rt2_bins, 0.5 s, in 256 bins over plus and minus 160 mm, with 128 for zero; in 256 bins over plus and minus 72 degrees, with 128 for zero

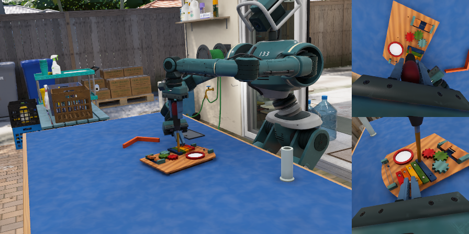R 500 -33 42, 7 82 -57, 100 -8 1, 6. L 543 36 189, 0 0 -100, 34 -94 0, 34. Base. Camera 1083 1354 520, -37 -90 -23, -92 39 -7

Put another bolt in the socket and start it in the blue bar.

0 128 128 128 128 128 128 237 127 128 140 128 128 128 254 128 128 128
